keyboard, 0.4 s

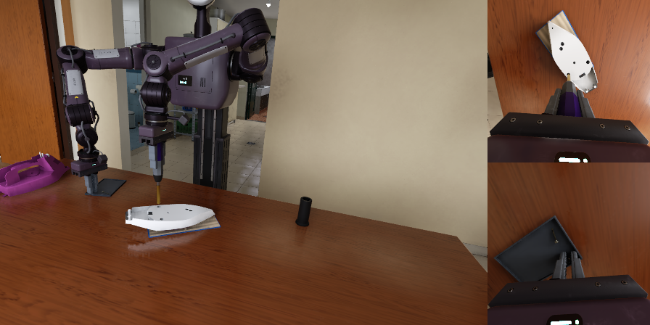R -536 478 943, 0 100 0, -45 0 -89, 8. L -242 295 795, 0 100 0, -28 0 -96, 29. Base. Camera 493, 3 32 95, 100 -8 0

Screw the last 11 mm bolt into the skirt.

R> r1 w1 L> x29
